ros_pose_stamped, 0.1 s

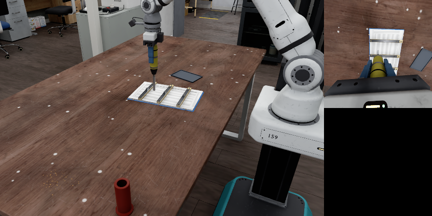R 11 -584 194, 0 -1 -100, -97 -23 0, 34. Base. Camera 983 -33 603, -76 -40 -51, -46 89 0
pose: {position: {x: 0.0114, y: -0.5838, z: 0.1941}, orientation: {x: 0.785, y: -0.620, z: 0.002, w: 0.003}}
gripper: {position: 0.0339}
base: {forward: 0.0000, left: 0.0000, turn_left: 0.000}

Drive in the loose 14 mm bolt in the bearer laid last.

pose: {position: {x: 0.0118, y: -0.5836, z: 0.1952}, orientation: {x: 0.785, y: -0.620, z: 0.002, w: 0.003}}
gripper: {position: 0.0001}
base: {forward: 0.0002, left: 0.0000, turn_left: 0.000}
